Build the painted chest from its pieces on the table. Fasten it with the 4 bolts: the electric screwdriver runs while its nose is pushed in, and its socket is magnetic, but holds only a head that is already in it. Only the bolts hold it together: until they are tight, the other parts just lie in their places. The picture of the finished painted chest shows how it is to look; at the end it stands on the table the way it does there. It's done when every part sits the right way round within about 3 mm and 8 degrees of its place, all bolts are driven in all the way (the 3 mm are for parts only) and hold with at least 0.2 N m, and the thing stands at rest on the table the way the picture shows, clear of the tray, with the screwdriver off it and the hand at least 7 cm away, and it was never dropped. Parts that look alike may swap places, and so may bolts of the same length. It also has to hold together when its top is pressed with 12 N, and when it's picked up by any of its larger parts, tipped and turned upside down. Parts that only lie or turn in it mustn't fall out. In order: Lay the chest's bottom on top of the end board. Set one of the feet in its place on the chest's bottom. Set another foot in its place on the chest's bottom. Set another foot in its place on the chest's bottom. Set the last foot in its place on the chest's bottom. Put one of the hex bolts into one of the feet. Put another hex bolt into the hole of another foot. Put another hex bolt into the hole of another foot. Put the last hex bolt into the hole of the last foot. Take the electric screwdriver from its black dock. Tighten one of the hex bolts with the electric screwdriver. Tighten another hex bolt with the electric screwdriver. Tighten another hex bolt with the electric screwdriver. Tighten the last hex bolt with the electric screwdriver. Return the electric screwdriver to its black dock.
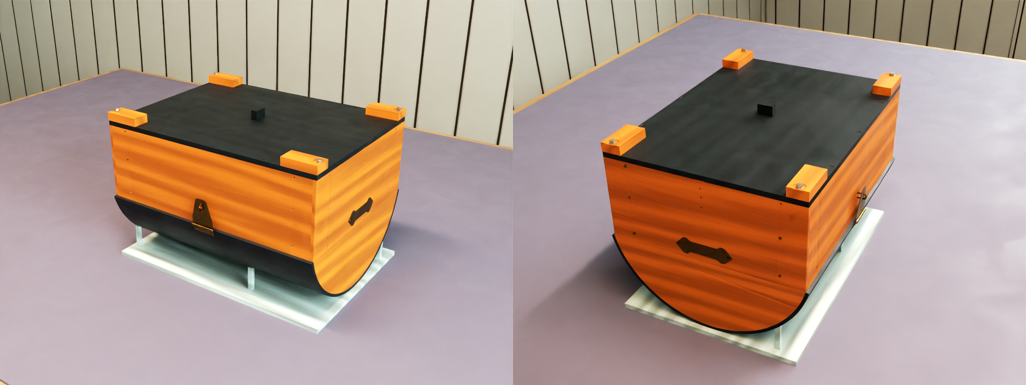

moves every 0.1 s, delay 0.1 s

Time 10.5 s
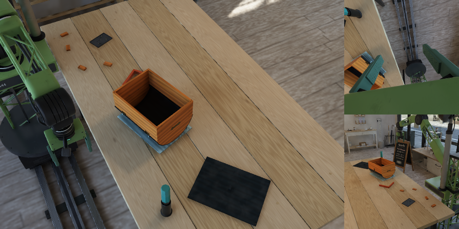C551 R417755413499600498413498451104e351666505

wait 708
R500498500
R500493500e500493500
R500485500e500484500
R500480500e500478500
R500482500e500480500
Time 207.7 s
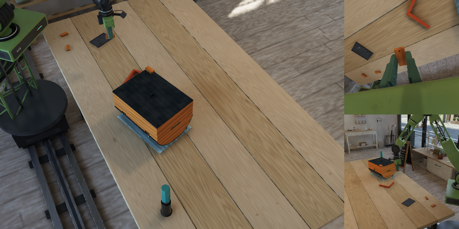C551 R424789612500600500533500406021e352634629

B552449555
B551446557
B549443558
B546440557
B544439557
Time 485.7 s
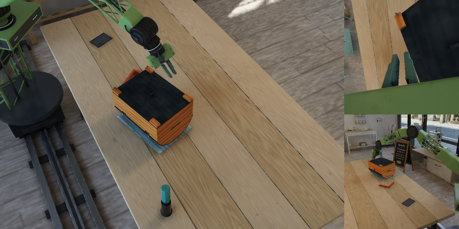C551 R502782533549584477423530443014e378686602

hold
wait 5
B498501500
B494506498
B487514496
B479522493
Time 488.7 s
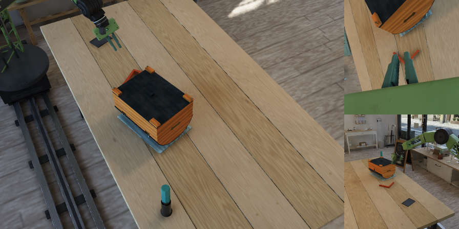C551 R437782578546584471416529454014e323686663

hold
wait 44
R499501502
R497502506
R493504514502502500500
R488507523504504499500
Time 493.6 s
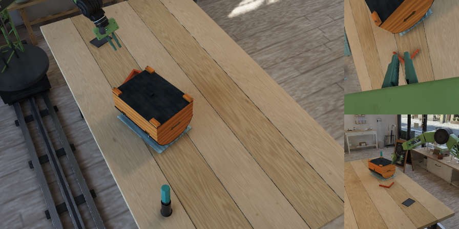C551 R436783579546584471416529454014e323685663

R485509529507507498500
R484509532510510498500
R485509531512512497500
R486510530513513497500
R485511529514513497500
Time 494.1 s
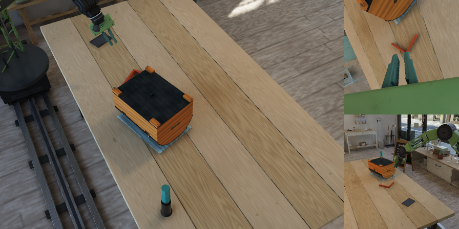C551 R429787594545586476412538472014e319676669

R485512530514513497500
R484511530514513497500
R484509529513513498500
R485510528513512498500
R486511529514512497500
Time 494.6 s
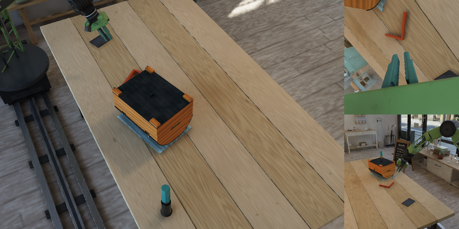C551 R421793610546588486412547504014e316669674

R486510530514513497500
R486510530513513497500
R487512530513513497500
R486513529514513497500
R486513528514513497500
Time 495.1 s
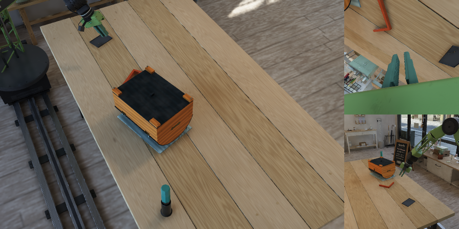C551 R413799626549587496419547536014e313665677

R487514526513513497500
R487515525513513497500
R487516524513512497500
R486516523513512497500
R486517523513513497500
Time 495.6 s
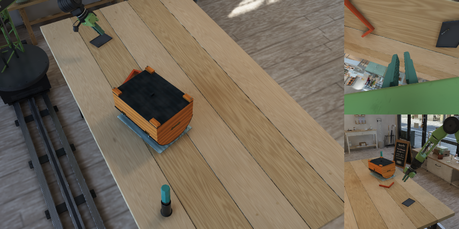C551 R406806640554584505434538565014e312663679

R488518524513513497500
R490520524514513497500
R491522523514513497500
R492522521513513496500
R493523520513512496500
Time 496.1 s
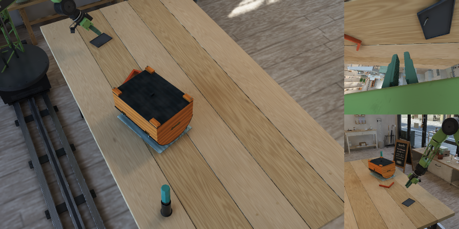C551 R400817653560579511455523586014e314665678

R492525519513512497500
R493527517512512497500
R494528514510510498500
R495529510508507498500
R496526507505505499500
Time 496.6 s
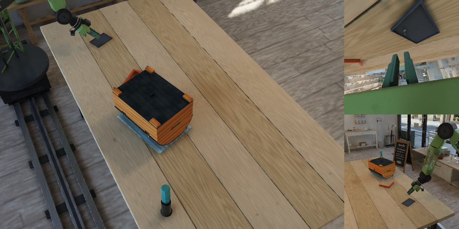C551 R396830663567573514476504597014e321674675

R497521504
R499514502501501500500
R500508500
hold
hold
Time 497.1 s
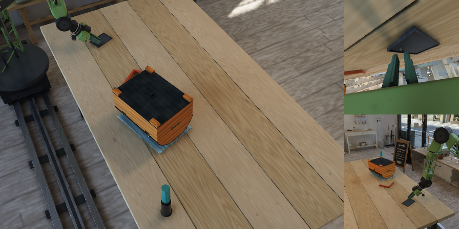C551 R395840665568571514480499598014e327682672

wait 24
R500501501
R499502502500499500500
R499503502
R500503502
R500504501
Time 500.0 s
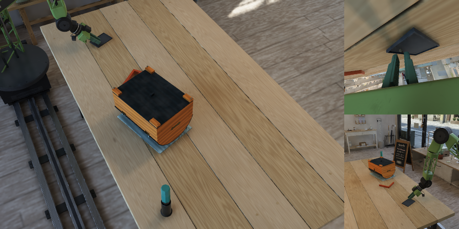C551 R394840665568571515480499598014e327683672

R500505500
R500505499
R500505500
R500504500
R500504500
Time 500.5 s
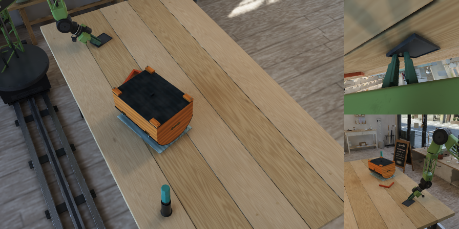C551 R395843666568571515480499598014e328685671

R500500500
hold
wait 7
R500500500500500500486
hold
R500501501
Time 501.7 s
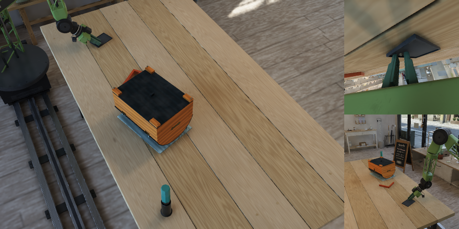C551 R395843666568571515480499598013e328685671

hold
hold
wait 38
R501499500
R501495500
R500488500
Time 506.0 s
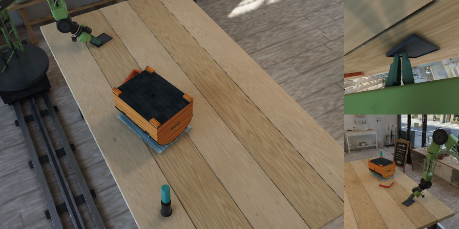C551 R395842666568571515480499598006e328685671

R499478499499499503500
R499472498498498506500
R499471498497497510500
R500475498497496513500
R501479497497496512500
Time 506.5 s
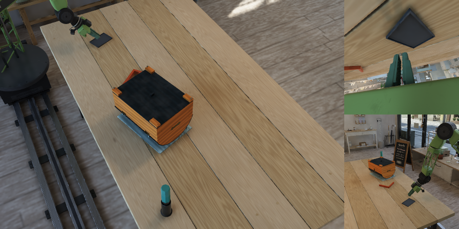C551 R394830665560579514476500597007e322674677

R502482496496497510500
R502484495496497509500
R502485496497497508500
R502487495497498508500
R502488497497498507500
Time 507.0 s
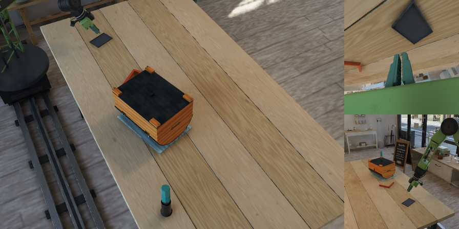C551 R395821662545588512470502596006e318665684

R502486497497498507500
R502487497497497507500
R502487497497497508500
R502487495497498508500
R503484493496497508500
